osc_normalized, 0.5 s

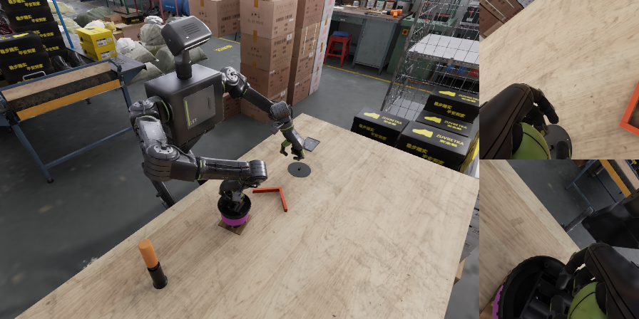R 406 -146 117, 1 9 -100, -98 -20 -3, 3, tips 17 33 107, 19 57 109, 7 45 63, -10 43 56, -22 42 51. L 448 187 148, -16 -4 -99, -95 -26 16, 14, tips 17 -27 107, 17 -67 108, 7 -44 74, -10 -40 66, -21 -39 59. Base. Camera 878 -630 884, -51 57 -64, 75 66 -1

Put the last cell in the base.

[0.010, -0.016, -0.043, -0.051, -0.015, -0.002, 1.00, 0.000, 0.000, 0.000, 0.000, 0.000, 0.000, 0.000, 0.000, 0.000, 0.000, 0.000, 0.000, 0.000, 0.000, 0.000, 0.000, 0.000, 0.000, 0.000, 0.000, 0.000, 0.73, 0.000, 0.000, 0.000, 0.000, 0.000, 0.000, 0.000, 0.000, 0.000, 0.000, 0.000, 0.000, 0.000, 0.000, 0.000, 0.000, 0.000, 0.000]
